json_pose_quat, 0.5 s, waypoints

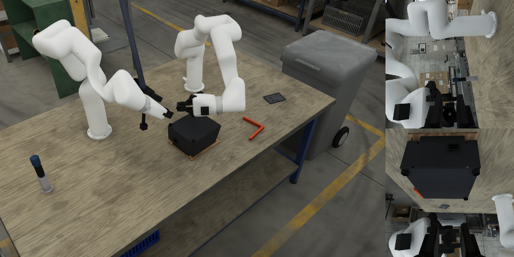R 421 -157 258, 0 74 -68, -100 -2 -2, 26. L 428 -67 251, -65 -76 -7, 8 2 -100, 16. Camera 1377 -847 1172, -57 50 -65, 66 75 1
{"right": {"position": [0.421, -0.157, 0.258], "rotation": [0.288, -0.657, 0.638, 0.281], "gripper": 0.026}, "left": {"position": [0.428, -0.067, 0.251], "rotation": [0.221, -0.271, -0.681, 0.644], "gripper": 0.016}}

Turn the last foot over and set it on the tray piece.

{"right": {"position": [0.430, -0.237, 0.259], "rotation": [0.162, -0.779, 0.592, 0.131]}, "left": {"position": [0.448, -0.030, 0.229], "rotation": [0.117, -0.460, -0.752, 0.457], "gripper": 0.011}}
